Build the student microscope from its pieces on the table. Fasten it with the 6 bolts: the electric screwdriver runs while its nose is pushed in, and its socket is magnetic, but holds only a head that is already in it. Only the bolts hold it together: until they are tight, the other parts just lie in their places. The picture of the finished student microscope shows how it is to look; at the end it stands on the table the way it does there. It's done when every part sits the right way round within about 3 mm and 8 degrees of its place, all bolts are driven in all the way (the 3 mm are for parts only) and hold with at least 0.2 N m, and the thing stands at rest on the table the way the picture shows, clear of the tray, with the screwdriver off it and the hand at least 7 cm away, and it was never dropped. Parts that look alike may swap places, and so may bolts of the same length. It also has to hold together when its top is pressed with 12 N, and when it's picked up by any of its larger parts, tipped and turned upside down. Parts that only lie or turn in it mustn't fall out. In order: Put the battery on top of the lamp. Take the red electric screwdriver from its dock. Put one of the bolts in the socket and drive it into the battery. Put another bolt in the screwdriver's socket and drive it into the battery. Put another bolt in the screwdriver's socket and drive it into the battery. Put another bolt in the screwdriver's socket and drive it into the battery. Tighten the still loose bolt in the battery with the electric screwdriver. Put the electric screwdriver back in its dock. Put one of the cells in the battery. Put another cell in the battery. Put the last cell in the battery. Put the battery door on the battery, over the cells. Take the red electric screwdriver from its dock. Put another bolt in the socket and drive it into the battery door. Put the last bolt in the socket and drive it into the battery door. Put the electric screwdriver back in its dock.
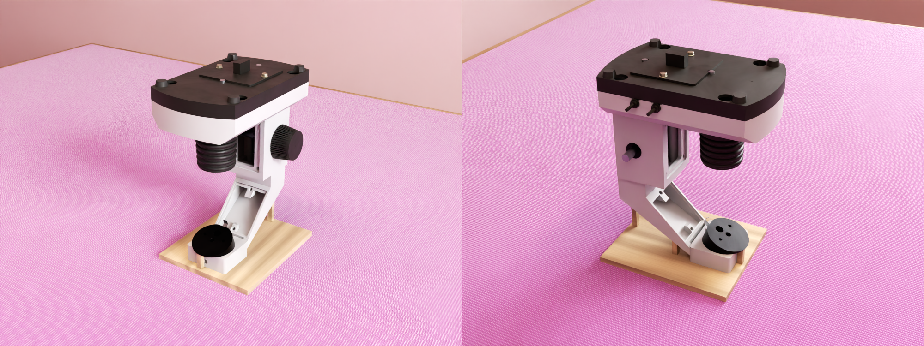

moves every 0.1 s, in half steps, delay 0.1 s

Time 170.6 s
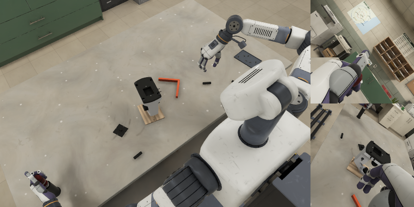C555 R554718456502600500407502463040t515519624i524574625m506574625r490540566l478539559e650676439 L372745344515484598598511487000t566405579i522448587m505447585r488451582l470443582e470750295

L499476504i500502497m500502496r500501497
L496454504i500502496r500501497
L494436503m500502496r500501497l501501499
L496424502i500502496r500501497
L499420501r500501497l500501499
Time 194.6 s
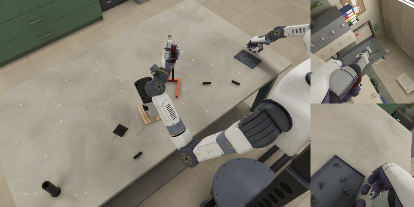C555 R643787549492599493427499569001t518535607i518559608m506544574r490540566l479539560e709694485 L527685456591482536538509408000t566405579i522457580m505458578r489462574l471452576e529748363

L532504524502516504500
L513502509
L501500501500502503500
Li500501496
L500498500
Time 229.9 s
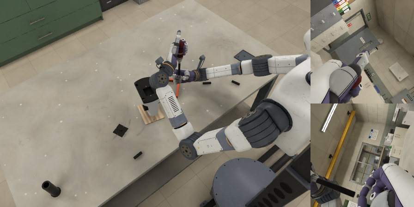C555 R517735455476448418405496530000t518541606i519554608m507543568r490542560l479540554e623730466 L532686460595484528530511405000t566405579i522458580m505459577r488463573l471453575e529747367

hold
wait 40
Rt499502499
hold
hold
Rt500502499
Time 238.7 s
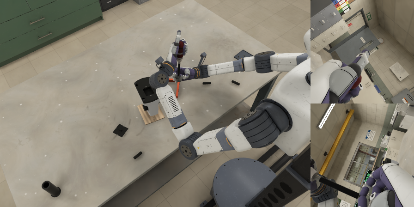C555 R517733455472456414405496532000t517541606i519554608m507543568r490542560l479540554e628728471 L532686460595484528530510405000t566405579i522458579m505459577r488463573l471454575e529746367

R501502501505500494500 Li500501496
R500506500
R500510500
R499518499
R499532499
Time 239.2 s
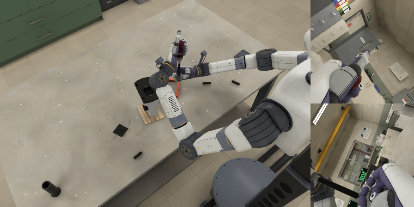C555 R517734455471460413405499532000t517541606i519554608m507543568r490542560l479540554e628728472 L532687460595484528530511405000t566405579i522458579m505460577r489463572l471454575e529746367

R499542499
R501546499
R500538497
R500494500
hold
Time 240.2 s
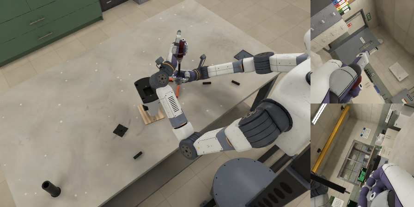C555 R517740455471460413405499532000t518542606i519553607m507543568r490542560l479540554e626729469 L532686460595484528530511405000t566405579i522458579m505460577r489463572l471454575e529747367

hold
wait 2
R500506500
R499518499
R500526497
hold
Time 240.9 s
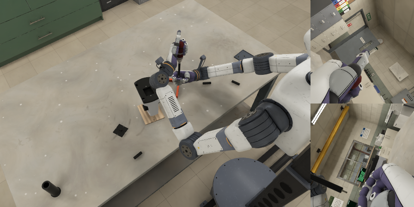C555 R517743455471460413405499532000t518542606i519553607m507543568r490542560l479540554e624730467 L532686460595484528530511405000t566405579i522458579m505460577r489463572l471454575e529747367

hold
hold
hold
R500500500
hold
hold
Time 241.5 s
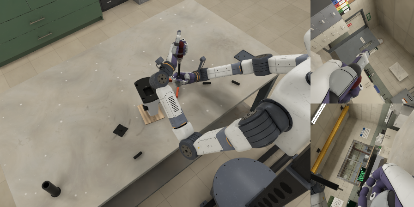C555 R517744454471460413405499532000t518542606i519553607m507543568r490542560l479540554e623730466 L532686460595484528530511405000t566405579i522458579m505460577r489463572l471454575e529747367

hold
hold
hold
hold
hold
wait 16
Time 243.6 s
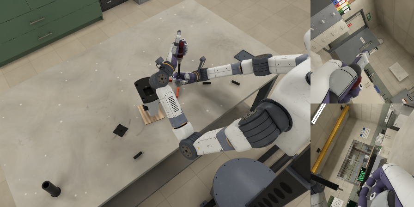C555 R517744454471460413405499532000t518542606i519553607m507543568r490542560l479540554e623730466 L532686460595484528530511405000t566405579i522458579m505460577r489463572l471454575e529747367

hold
hold
hold
hold
hold
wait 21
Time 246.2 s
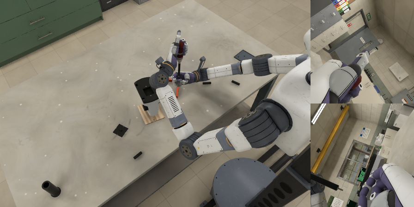C555 R517744454471460413405499532000t518542606i519553607m507543568r490542560l479540554e623730466 L532686460595484528530511405000t566405579i522458579m505460577r489463572l471454575e529747367

hold
hold
hold
hold
hold
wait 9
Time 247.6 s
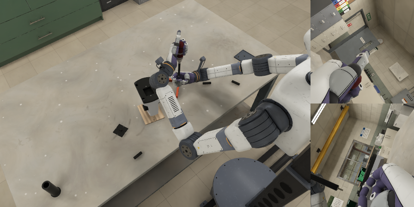C555 R517744454471460413405499532000t518542606i519553607m507543568r490542560l479540554e623730466 L532686460595484528530511405000t566405579i522458579m505460577r489463572l471454575e529747367

hold
hold
Li500501496
hold
hold
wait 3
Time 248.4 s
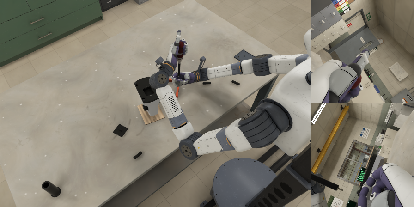C555 R517744454471460413405499532000t518542606i519553607m507543568r490542560l479540554e623730466 L532686460595484528530511405000t566405579i522459579m505460577r489463572l471454575e529747367

hold
hold
hold
hold
hold
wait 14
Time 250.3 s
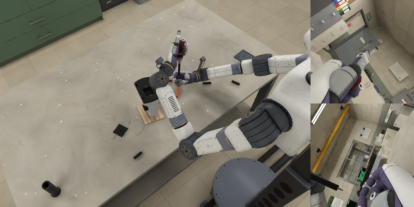C555 R517744454471460413405499532000t518542606i519553607m507543568r490542560l479540554e623730466 L532686460595484528530511405000t566405579i522459579m505460577r489463572l471454575e529747367

hold
hold
hold
hold
hold
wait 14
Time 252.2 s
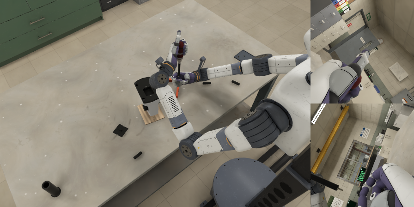C555 R517744454471460413405499532000t518542606i519553607m507543568r490542560l479540554e623730466 L532686460595484528530511405000t566405579i522459579m505460577r489463572l471454575e529747367

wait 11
Lm500500494
hold
hold
hold
hold
hold
hold
hold
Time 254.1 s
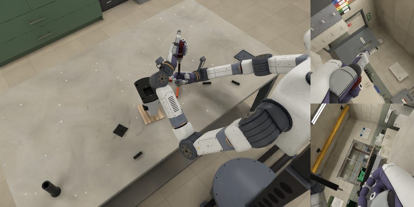C555 R517744454471460413405499532000t518542606i519553607m507543568r490542560l479540554e623730466 L532686460595484528530511405000t566405579i522459579m505460577r489464572l471454575e529747367

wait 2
R500502500503504497500 L493494499
R501508499505510491500 L477486501
R501512499510520482500 L452482500503500500500
R500512497514532472500 L423488498i500501496l500501498
R495506493519540464500 L401496497
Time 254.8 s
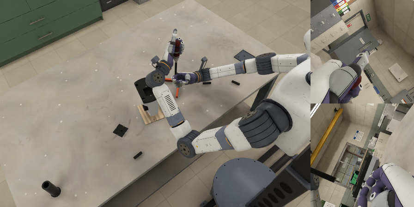C555 R516746454457469415410506544000t518542606i519553607m507543568r490542560l479540554e633731471 L524684460595483528530511405000t566405579i522459579m505460577r489464572l471454575e526743369

R494500489521544459500 L388504499500500500500
R491496483522546458500 L388510499501500499500
R488492484522548458500 L395520500m500499494
R485488484522546458500 L416526500503500500500
R486484485522546458500 L446532500r500499495
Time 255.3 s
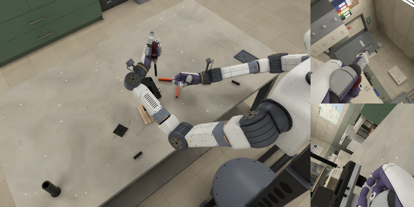C555 R513746452423503436438522575000t518542606i519553607m507543568r490542560l479540554e646737472 L499687460594482527530512405000t566405579i522459579m505460577r489464572l471454575e517734373

R486484485522546458500e468524461 L473526500
R488486486522546461500 L492514500
R491488489518540468500 Li500501495
R494492492514530475500e453500477
R498496496509518484500
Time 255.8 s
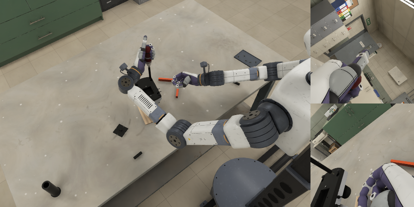C555 R510744450413535467473522594000t518542606i519553607m507543568r490542560l479540554e637741463 L495691460594481527530513405000t566405579i522459579m505460576r489464572l471455574e516733374

hold
R500502500500504497500
hold
R499500499
hold
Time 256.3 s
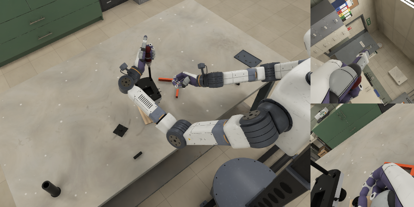C555 R510745450413539471478521595000t518542606i519553607m507543568r490542560l479540554e635740463 L496691460594481527530513405000t566405579i522459579m505460576r489464572l471455574e516733374

Lr500499495
hold
hold
hold
hold
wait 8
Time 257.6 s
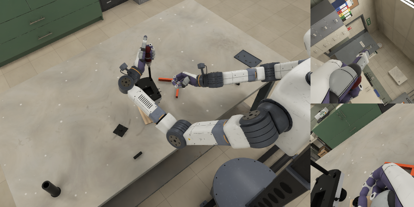C555 R510745450413539471478521595000t518542606i519553607m507543568r490542560l479540554e635740463 L496691460594481527530513405000t566405579i522459579m505460576r489464571l471455574e516733374

hold
hold
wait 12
Lm500499494
hold
hold
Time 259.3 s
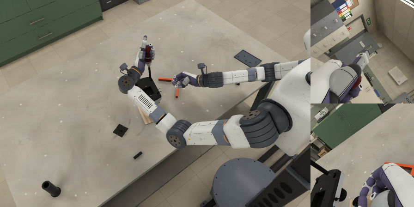C555 R510745450413539471478521595000t518542606i519553607m507543568r490542560l479540554e635740463 L496691460594481527530513405000t566405579i522459579m505461576r489464571l471455574e516733374

hold
hold
hold
hold
hold
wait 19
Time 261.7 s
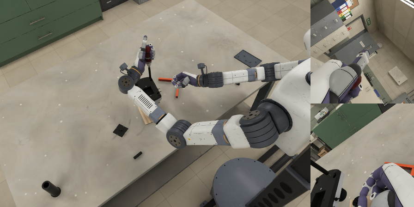C555 R510745450413539471478521595000t518542606i519553607m507543568r490542560l479540554e635740463 L496691460594481527530513405000t566405579i522459579m505461576r489464571l471455574e516733374

hold
hold
hold
hold
hold
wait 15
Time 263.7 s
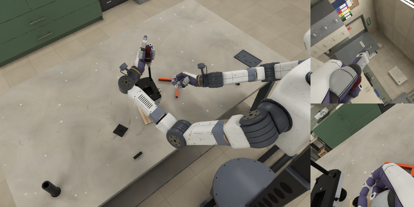C555 R510745450413539471478521595000t518542606i519553607m507543568r490542560l479540554e635740463 L496691460594481527530513405000t566405579i522459579m505461576r489464571l471455574e516733374

hold
hold
hold
hold
hold
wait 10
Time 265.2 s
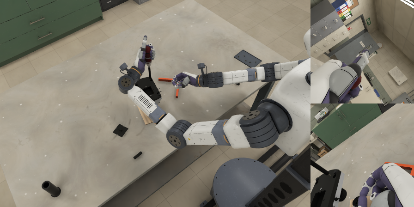C555 R510745450413539471478521595000t518542606i519553607m507543568r490542560l479540554e635740463 L496691460594481527530513405000t566405579i522459578m505461576r489464571l471455574e516733374

hold
hold
hold
hold
hold
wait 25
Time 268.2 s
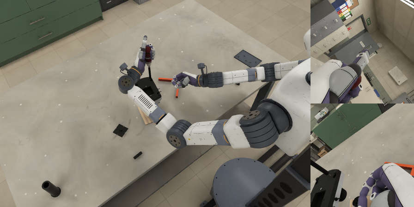C555 R510745450413539471478521595000t518542606i519553607m507543568r490542560l479540554e635740463 L496691460594481527530513405000t566405579i522459578m505461576r489464571l471455574e516733374

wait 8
L500504500
L503510500
L503516500500500500500
L503516500
L503516500
L503514500
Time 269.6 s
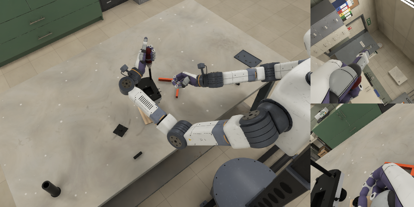C555 R510745450413539471478521595000t518542606i519553607m507543568r490542560l479540554e635740463 L496694460594481527530513405000t566405579i522459578m505461576r489464571l471455574e517734374

L501512501
L501506501
L501504501
Lr500499495
L500502500
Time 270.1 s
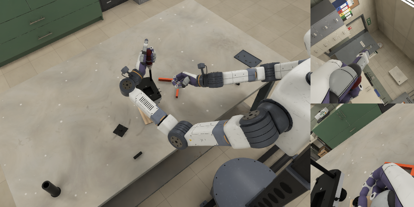C555 R510744450413539471478521595000t518542606i519553607m507543568r490542560l479540554e635740463 L496696461594481527530513405000t566405579i522459578m505461576r489464571l471455574e517734373

hold
L500500500
hold
hold
hold
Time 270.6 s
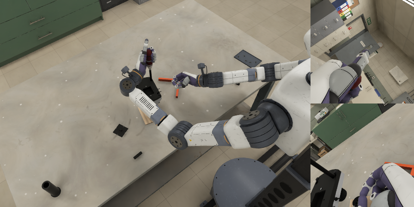C555 R510745450413539471478521595000t518542606i519553607m507543568r490542560l479540554e635740463 L496696461594482527530513405000t566405579i522459578m505461576r489464571l471455574e517734373

hold
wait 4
Le514504518
hold
hold
Lm500499494
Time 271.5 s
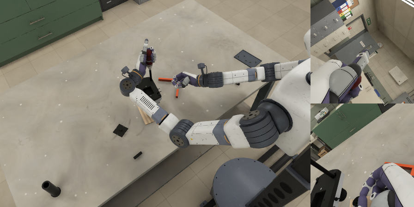C555 R510744450413539471478521595000t518542606i519553607m507543568r490542560l479540554e635740463 L496696461594482527530513405000t566405579i522459578m505461576r489464571l471455574e519735376

R500500500
hold
hold
hold
hold
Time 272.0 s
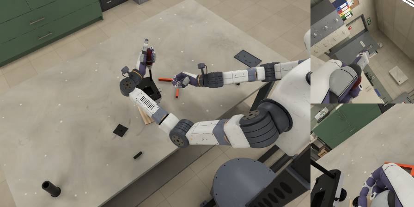C555 R510744450413539471478521595000t518542606i519553607m507543568r490542560l479540554e635740463 L496696461594482527530513405000t566405579i522459578m505461576r489464571l471455574e519735376

hold
hold
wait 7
L500498500
L500496500
L499496501
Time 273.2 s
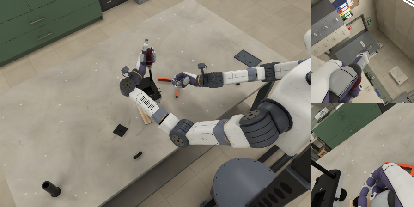C555 R510744450413539471478521595000t518542606i519553607m507543568r490542560l479540554e635740463 L496696461594482527530513405000t567405579i522459578m505461576r489464571l471455574e519735376

hold
L499498501
L499500501
L497500503
L497500503
